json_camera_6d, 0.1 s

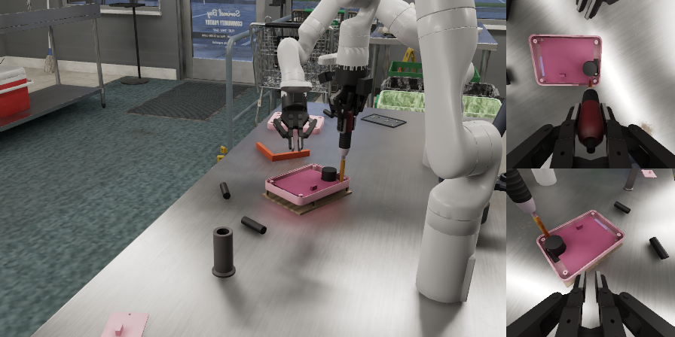R 122 -74 1397, 0 91 -41, -100 -1 -3, 13. L 236 -117 1238, -1 92 40, 76 -25 60, 29. Camera 579, 0 -92 -39
{"right": {"position": [0.122, -0.074, 1.397], "rotation": [0.027, -0.406, -0.914, -1.000, -0.007, -0.026], "gripper": 0.013}, "left": {"position": [0.236, -0.117, 1.238], "rotation": [-0.653, -0.308, 0.692, 0.757, -0.254, 0.602], "gripper": 0.029}}

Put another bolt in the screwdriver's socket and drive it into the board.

{"right": {"position": [0.121, -0.050, 1.370], "rotation": [0.073, -0.378, -0.923, -0.995, 0.030, -0.091], "gripper": 0.012}, "left": {"position": [0.236, -0.114, 1.239], "rotation": [-0.654, -0.310, 0.690, 0.757, -0.256, 0.602], "gripper": 0.019}}
